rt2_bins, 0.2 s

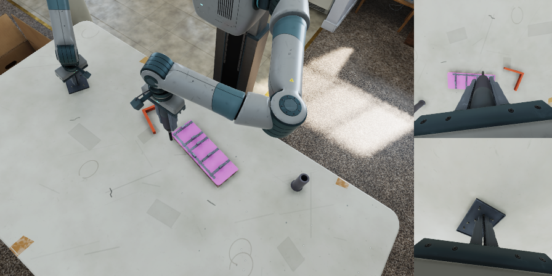R 569 -483 19, -1 -37 -93, 100 -5 1, 4. L 571 128 263, -1 0 -100, -1 -100 0, 37. Base. Camera 890 501 1056, -39 -26 -88, -60 80 3

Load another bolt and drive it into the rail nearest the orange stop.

0 128 131 128 128 128 128 241 128 128 128 128 128 128 254 128 128 128
